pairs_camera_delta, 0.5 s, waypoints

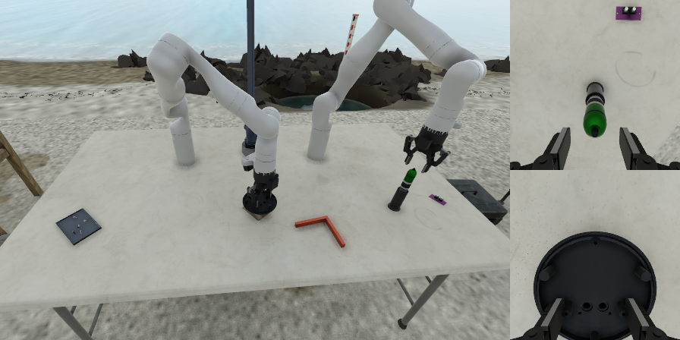R 27 103 920, -4 79 62, 72 -41 57, 63. L 575 -24 878, -2 78 62, 58 52 -63, 52. Camera 741, 2 -78 -62

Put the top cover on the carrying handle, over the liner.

R: position x=+0 y=+2 z=+2 grip=-10
